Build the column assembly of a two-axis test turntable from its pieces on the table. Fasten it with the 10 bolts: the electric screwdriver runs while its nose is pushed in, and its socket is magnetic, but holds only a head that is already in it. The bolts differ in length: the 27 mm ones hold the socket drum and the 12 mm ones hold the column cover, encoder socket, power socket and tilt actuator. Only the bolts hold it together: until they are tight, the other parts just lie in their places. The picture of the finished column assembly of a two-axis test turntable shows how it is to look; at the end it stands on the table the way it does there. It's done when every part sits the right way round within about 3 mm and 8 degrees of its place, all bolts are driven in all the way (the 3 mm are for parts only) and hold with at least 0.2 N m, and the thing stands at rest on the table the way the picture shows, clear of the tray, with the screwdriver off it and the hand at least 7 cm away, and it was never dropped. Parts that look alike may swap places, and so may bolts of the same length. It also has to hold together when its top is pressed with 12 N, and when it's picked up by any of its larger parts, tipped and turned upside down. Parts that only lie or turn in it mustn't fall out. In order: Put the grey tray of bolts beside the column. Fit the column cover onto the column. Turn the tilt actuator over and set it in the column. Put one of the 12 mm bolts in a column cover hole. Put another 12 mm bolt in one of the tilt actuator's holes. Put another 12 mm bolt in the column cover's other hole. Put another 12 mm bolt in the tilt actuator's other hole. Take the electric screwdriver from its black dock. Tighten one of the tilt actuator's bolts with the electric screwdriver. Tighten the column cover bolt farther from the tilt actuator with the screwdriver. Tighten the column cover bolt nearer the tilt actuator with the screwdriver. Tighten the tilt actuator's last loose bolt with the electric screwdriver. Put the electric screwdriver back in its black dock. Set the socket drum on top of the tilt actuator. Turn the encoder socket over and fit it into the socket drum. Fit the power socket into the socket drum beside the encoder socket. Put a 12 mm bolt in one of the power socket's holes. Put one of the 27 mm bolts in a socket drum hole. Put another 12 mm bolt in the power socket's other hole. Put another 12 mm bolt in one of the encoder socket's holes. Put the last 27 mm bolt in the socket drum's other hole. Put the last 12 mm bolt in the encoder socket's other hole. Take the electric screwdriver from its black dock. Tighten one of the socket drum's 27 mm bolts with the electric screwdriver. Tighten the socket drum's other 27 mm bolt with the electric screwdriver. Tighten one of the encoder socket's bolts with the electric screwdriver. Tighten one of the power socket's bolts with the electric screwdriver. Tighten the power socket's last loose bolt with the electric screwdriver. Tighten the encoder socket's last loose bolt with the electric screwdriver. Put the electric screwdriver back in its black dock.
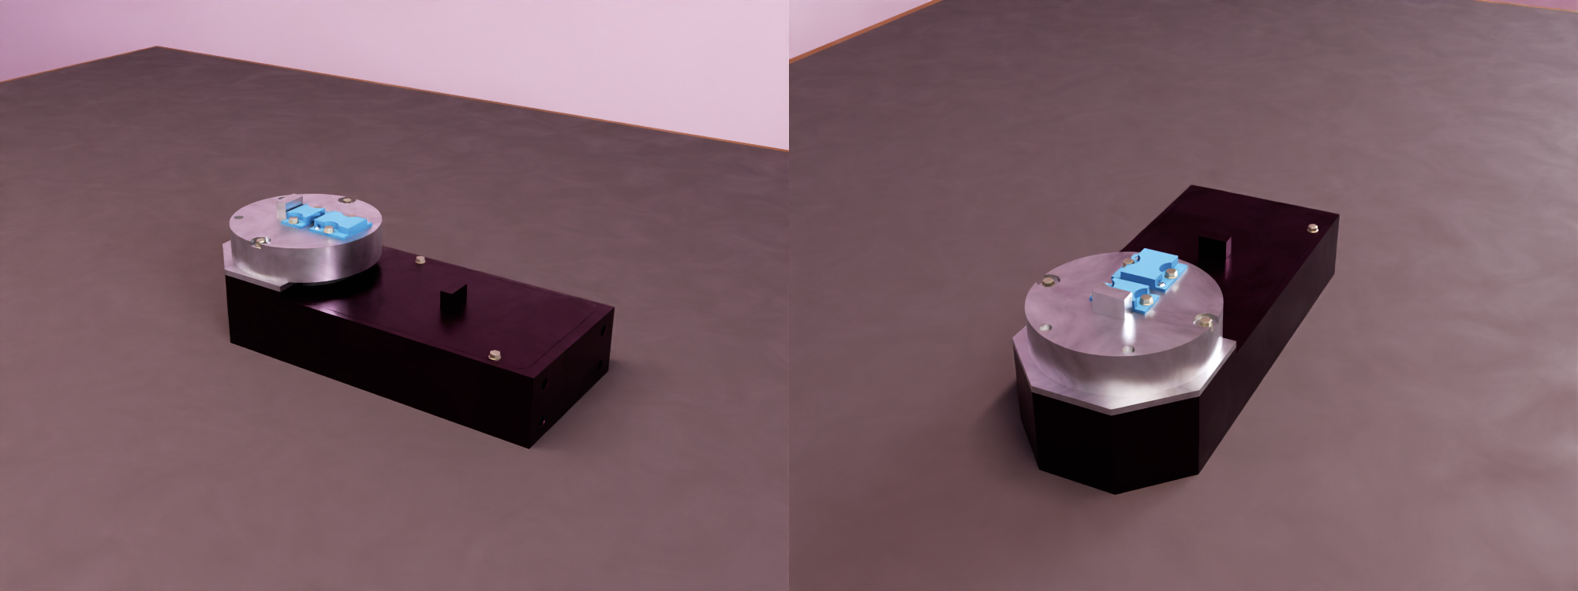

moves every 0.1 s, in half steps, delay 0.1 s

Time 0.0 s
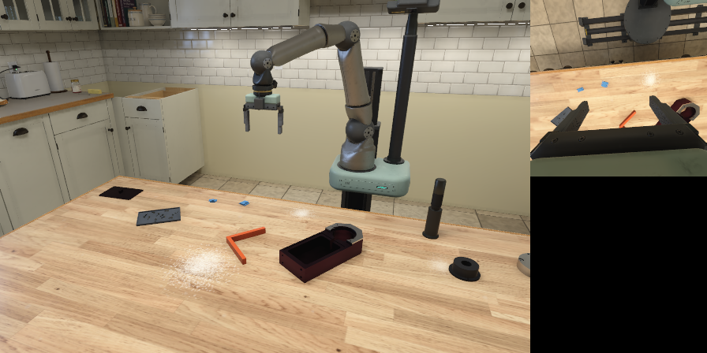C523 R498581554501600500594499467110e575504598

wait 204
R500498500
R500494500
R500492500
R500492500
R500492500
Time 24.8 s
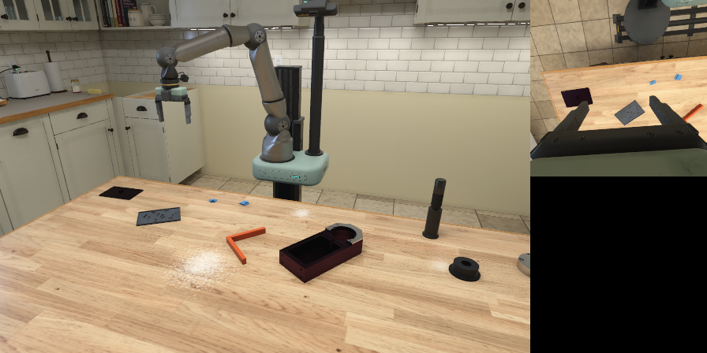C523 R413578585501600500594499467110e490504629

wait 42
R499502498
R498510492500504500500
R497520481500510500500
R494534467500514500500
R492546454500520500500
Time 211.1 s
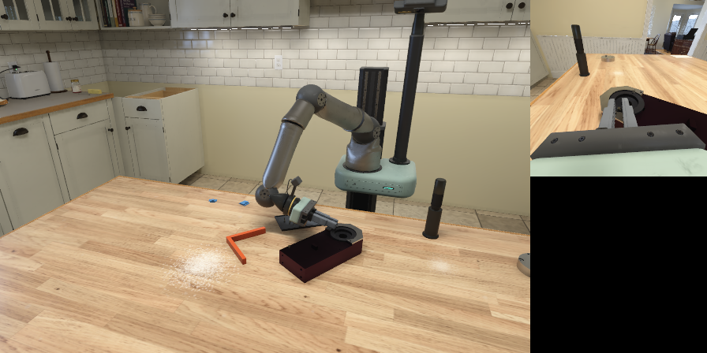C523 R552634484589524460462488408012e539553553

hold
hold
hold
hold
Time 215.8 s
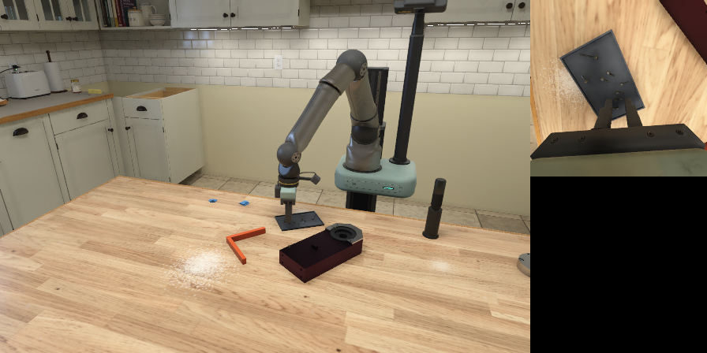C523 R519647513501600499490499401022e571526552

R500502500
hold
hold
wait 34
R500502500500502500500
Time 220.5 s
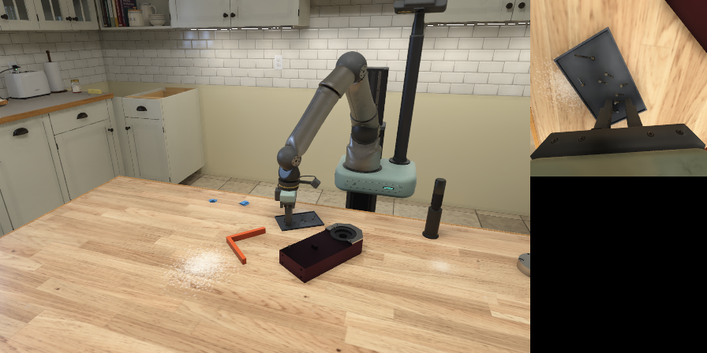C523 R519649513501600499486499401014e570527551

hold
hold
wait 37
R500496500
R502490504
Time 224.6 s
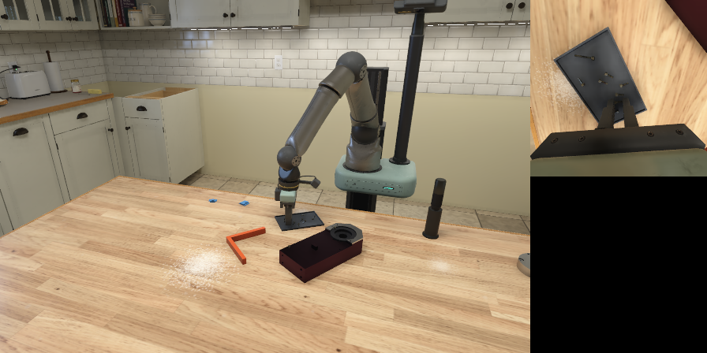C523 R519649513501600499486499401014e571527551

R505486506
R508490512500498500500
R512496519500496500500
R514500522500494500500
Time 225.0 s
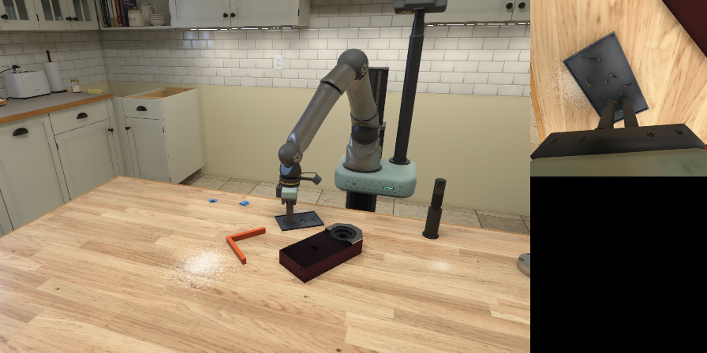C523 R521647516500600499488499401014e572525553

R514502522
R509504518500496500500
R505508509
R502510504
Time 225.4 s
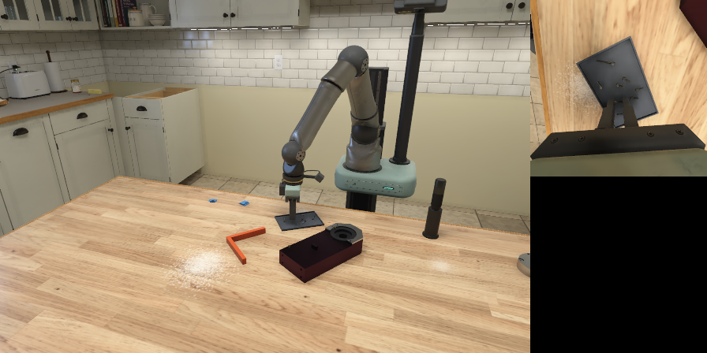C523 R523648520500600499491499400014e572523555

R500510500
hold
R498502501
hold
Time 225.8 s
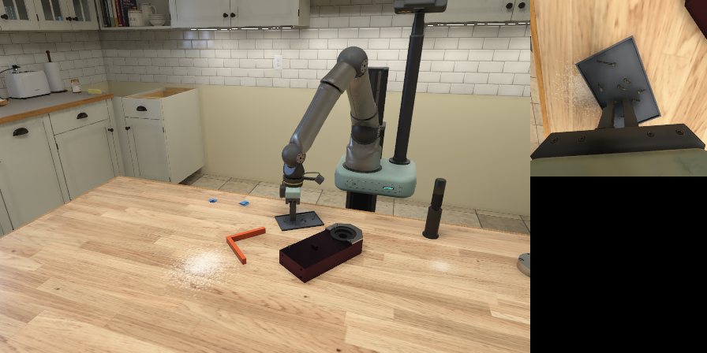C523 R523649520500600499491499400014e572524555

R500500500
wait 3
R500500500500500500514
R500500500500500500508
hold
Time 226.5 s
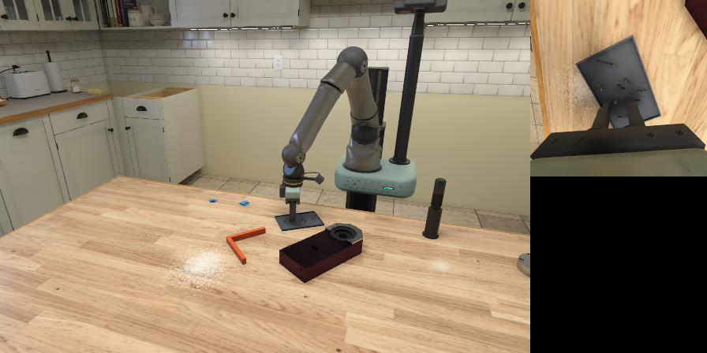C523 R523649520500600499491499400022e572524555

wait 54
R500496500
R500492500500496500500
R500490500500490500500
R500492500500482500500
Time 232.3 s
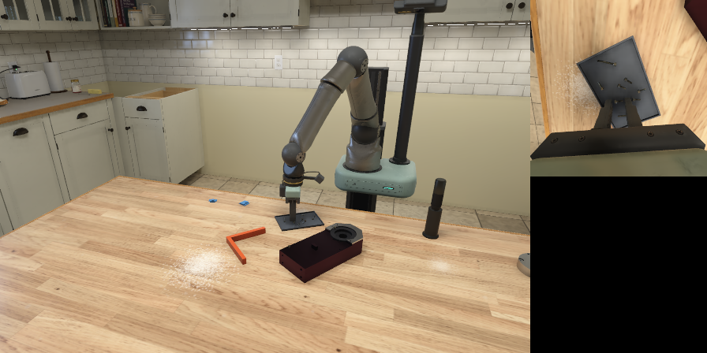C523 R523648520500600499495499400022e572523556

R499492503501474502500
R501492502501468502500
R501494502498462501500
R499494503498460501500
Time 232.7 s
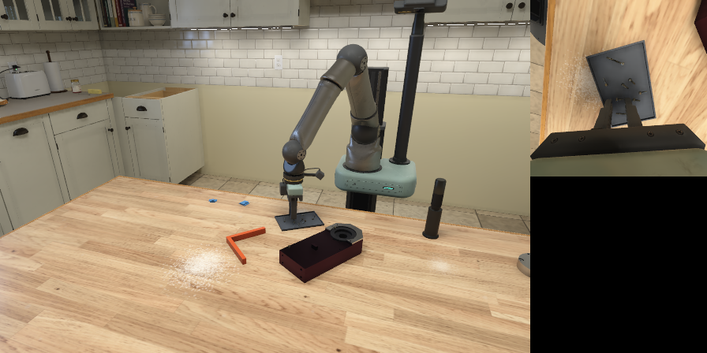C523 R523646520500600499519499402022e571522558

R502496504501458502500
R504496503501456502491
R501496502499454503500
R501496502498452501500
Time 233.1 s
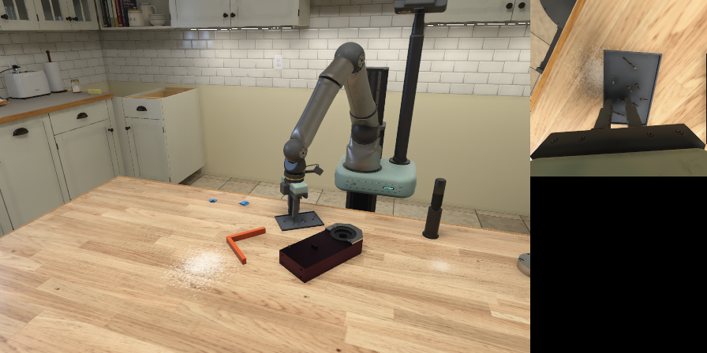C523 R523645521499600499547499412013e570520561

R501496502498450501500
R500496504499448503500
R502496504499448503500
R502496504498448501500
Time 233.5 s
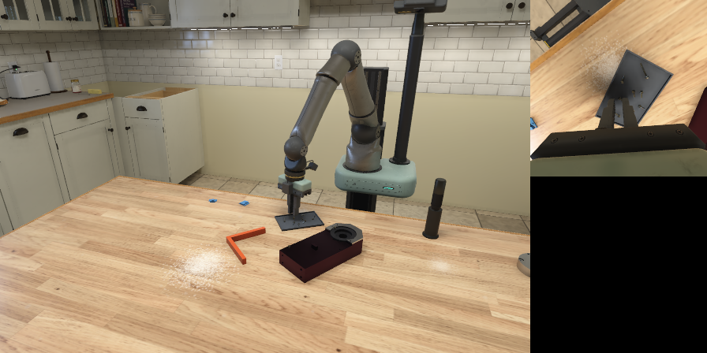C523 R523645522498600497577500437013e567519566

R500496504498446501500
R502498504498448501500
R501502502497454499500
R501506502497462499500
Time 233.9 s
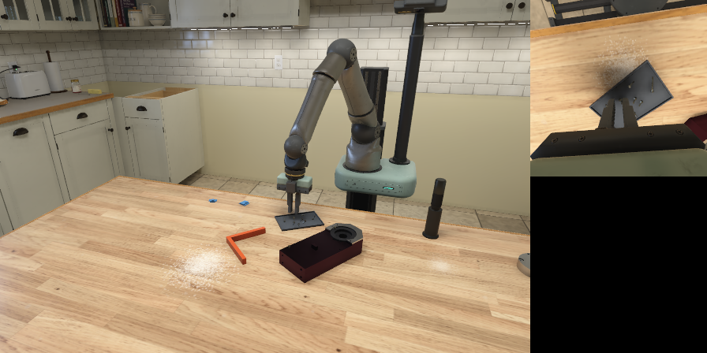C523 R523644523499600494597499476013e564518570

R501510502500474500500
R503512501500486500500
R501512502500494500500
R499508503
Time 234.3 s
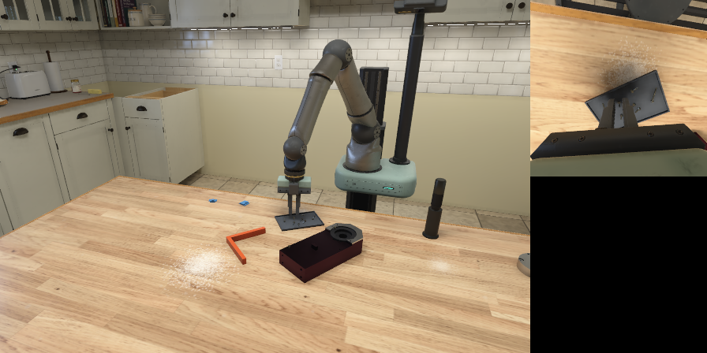C523 R523647523500600494599499490013e562519570

R500504500
hold
hold
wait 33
R500502500500496500500
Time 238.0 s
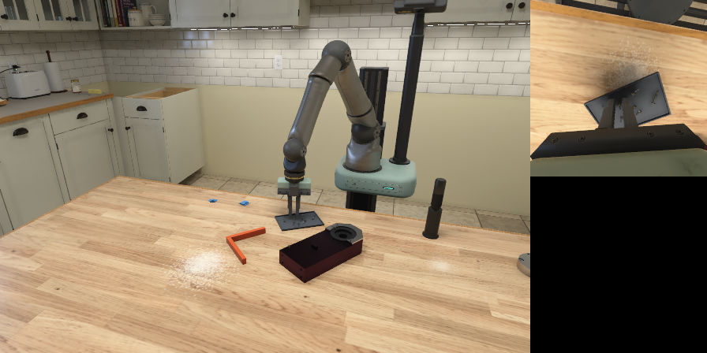C523 R523647523500600494600499490013e561519570

R500506500500494500500
R500508500500494500500
R502508499500494500500
R502506499
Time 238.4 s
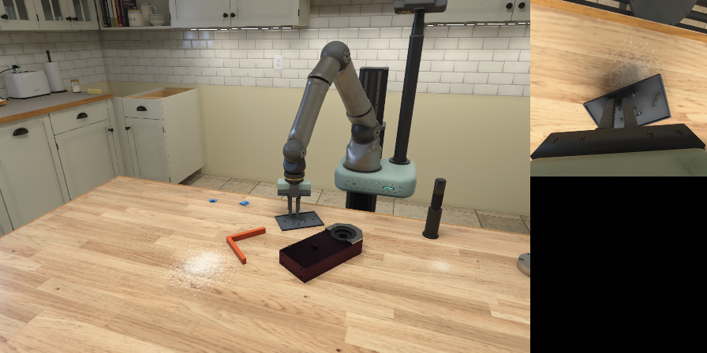C523 R523649523500600494600499495013e560520570

R500506500
R500504500
hold
R500502500498500501487
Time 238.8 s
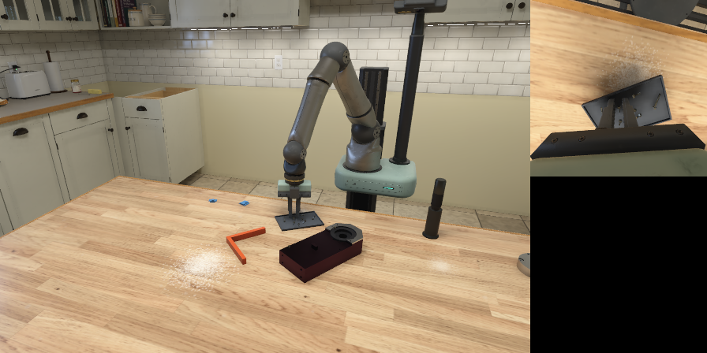C523 R523649523500600494600499495013e560521570

hold
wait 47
R500500500
R500496500
R500486496502498499500
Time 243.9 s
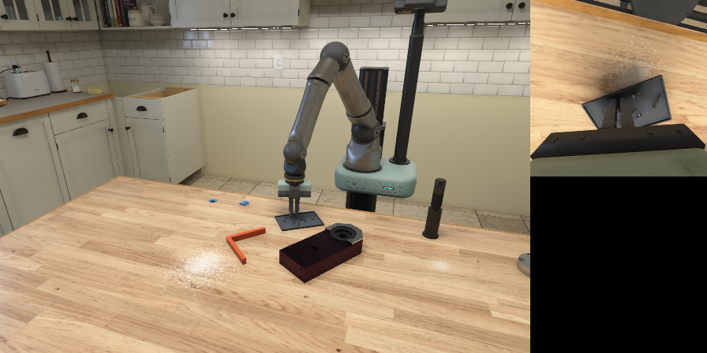C523 R523649523500600493600500495006e560520570

R503476489506494499500
R508470480513488500500
R512464467521480503500
R518460455527474504500
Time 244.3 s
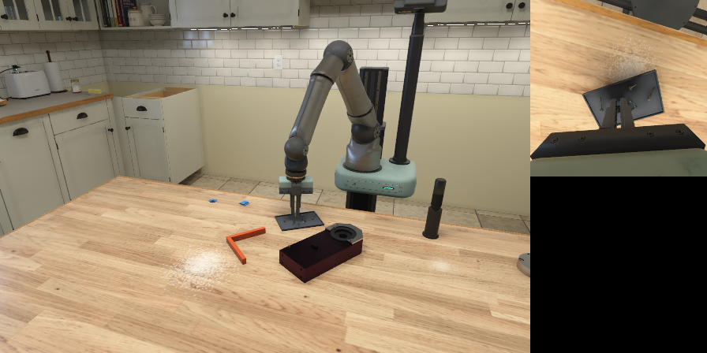C523 R525642518500600503600500505006e564520567

R521460444531468504500
R525464438537466506500
R527470434539464510500
R526474433536464513500
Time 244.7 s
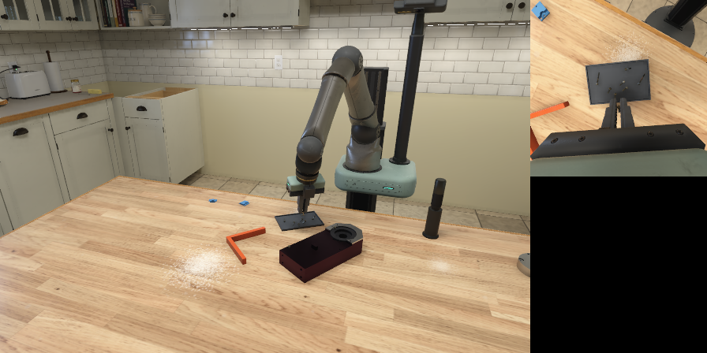C523 R530634505491595528595500531006e570526553

R526476433534464514500
R526480433533462517500
R526484433532462519500
R526488433531464522500
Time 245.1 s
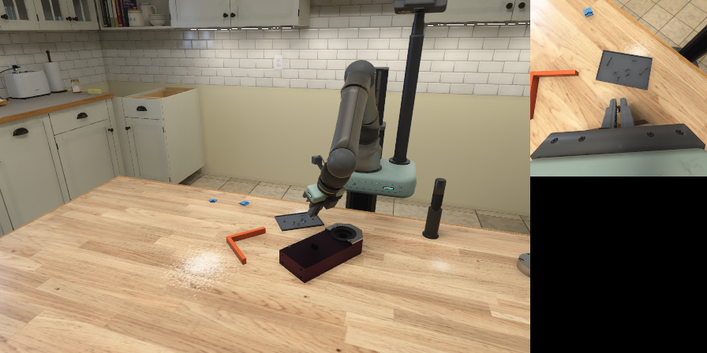C523 R537629488466581547581499559006e578537538

R526490433529464526500
R528492432527462527500
R527496430525462528500
R527504430523464528500
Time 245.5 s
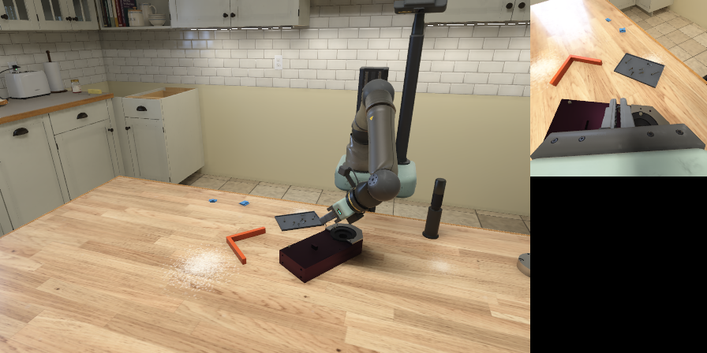C523 R543627472437561548561500579006e591550526

R529510434520466530500
R526516442515470526500
R520520456513476520500
R512520471507484514500
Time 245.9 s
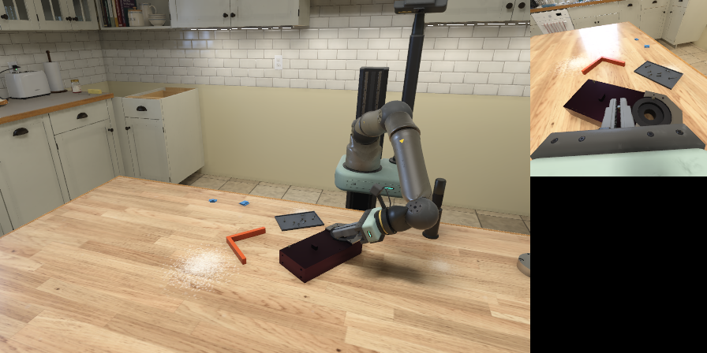C523 R549631461419543540544499590006e602564519

R507518483504490507500
R501512493
R499508498
R500506500
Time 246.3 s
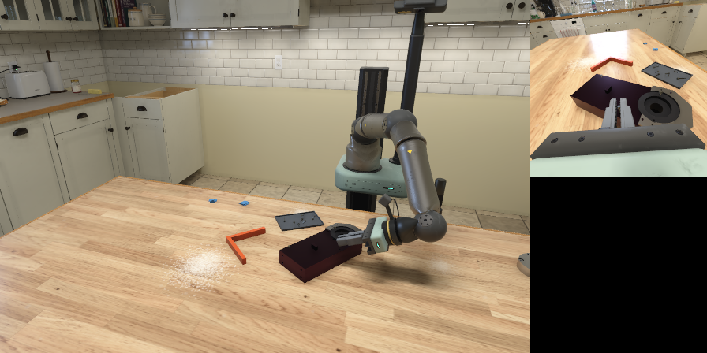C523 R549633459417541538541499591006e603568518

hold
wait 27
R500502500
R500504500
R500506500498500501500
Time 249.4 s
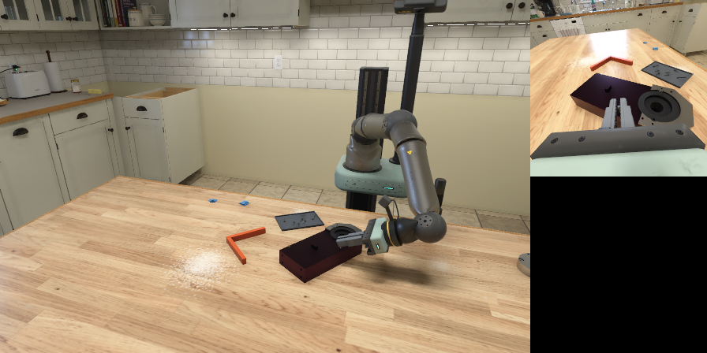C523 R549634459417541538541499591006e603568517

R500506500
R500504500
R497502499
R496504500
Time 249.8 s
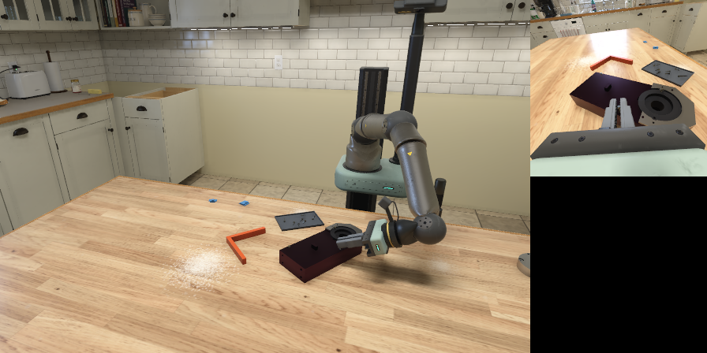C523 R549634459417541538541500591006e603569517

hold
R496504502
hold
R499504503
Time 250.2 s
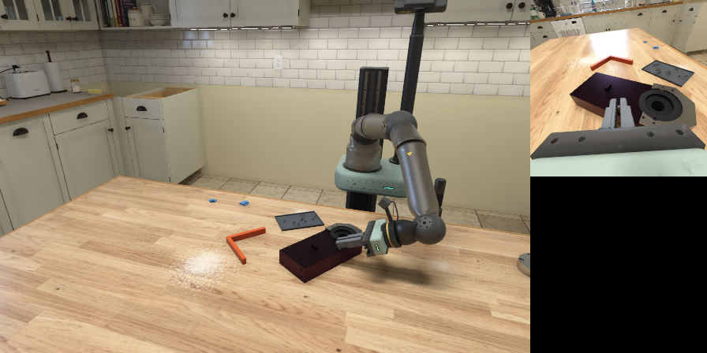C523 R549634459417541537541500591006e603569517

R501504502501502502500
R502500499502500504500
R501500497503500505500
R501500497504500507500
